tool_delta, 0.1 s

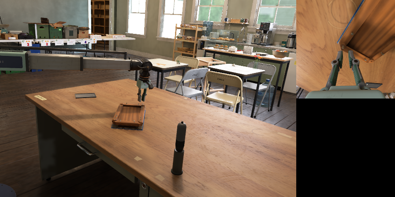R -14 496 1516, -7 99 9, -84 -1 -54, 16. Base. Camera 578, 2 31 95, 100 -6 0

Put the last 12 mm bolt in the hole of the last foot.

R454522502503513545495 B500500500
